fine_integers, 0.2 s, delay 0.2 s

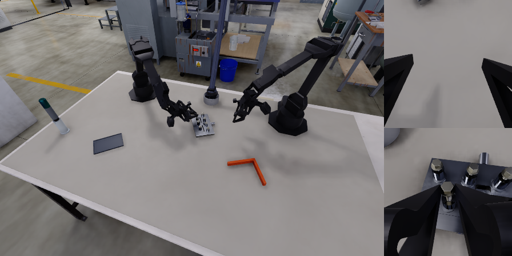R 228 -29 59, -54 57 -62, 73 69 0, 13. L 238 192 113, 1 -32 -95, -100 0 -1, 66. Camera 967 231 738, -66 -25 -71, -34 94 -2
22789,-2867,5887,-8998,-20913,-4398,1344,23808,19236,11337,20537,-20481,3405,6600

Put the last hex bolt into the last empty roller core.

22889,-2821,5321,-9144,-20878,-4346,891,23806,19235,11335,20541,-20476,3402,6600
